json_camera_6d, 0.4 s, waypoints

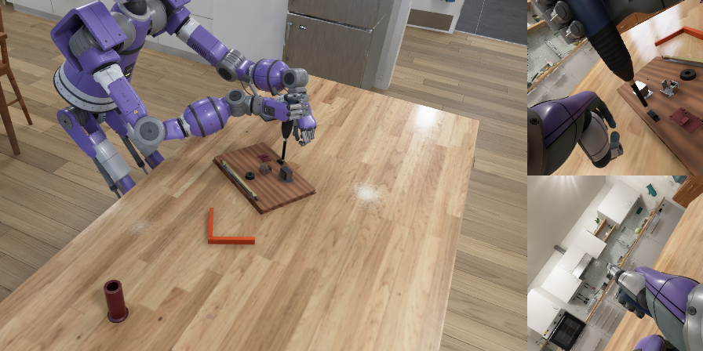R 133 -237 1458, 91 -26 32, 41 57 -71, 0, tips 66 95 80, 22 46 82, 5 43 80, -11 40 78. L 124 -113 1599, -8 79 61, -42 -58 69, 1, tips 17 -35 106, 18 -59 108, 7 -43 74, -10 -40 66. Base. Camera 1717, 8 -78 -62
{"right": {"position": [0.133, -0.237, 1.458], "rotation": [-0.004, -0.781, -0.625, 0.410, 0.569, -0.713], "gripper": 0.000, "thumb": [0.066, 0.095, 0.080], "index": [0.022, 0.046, 0.082], "middle": [0.005, 0.043, 0.080], "ring": [-0.011, 0.040, 0.078]}, "left": {"position": [0.124, -0.113, 1.599], "rotation": [-0.902, 0.207, -0.379, -0.425, -0.583, 0.693], "gripper": 0.001, "thumb": [0.017, -0.035, 0.106], "index": [0.018, -0.059, 0.108], "middle": [0.007, -0.043, 0.074], "ring": [-0.010, -0.040, 0.066]}, "base": [0.000, 0.000, 0.000]}

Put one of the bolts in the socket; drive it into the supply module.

{"right": {"position": [0.132, -0.227, 1.466], "rotation": [0.002, -0.782, -0.623, 0.410, 0.569, -0.713], "gripper": 0.000, "thumb": [0.064, 0.095, 0.080], "index": [0.022, 0.047, 0.078], "middle": [0.005, 0.043, 0.076], "ring": [-0.011, 0.040, 0.075]}, "left": {"position": [0.124, -0.114, 1.598], "rotation": [-0.902, 0.207, -0.379, -0.425, -0.583, 0.693], "gripper": 0.001, "thumb": [0.017, -0.035, 0.106], "index": [0.018, -0.059, 0.108], "middle": [0.006, -0.043, 0.074], "ring": [-0.010, -0.040, 0.066]}, "base": [0.000, 0.000, 0.000]}
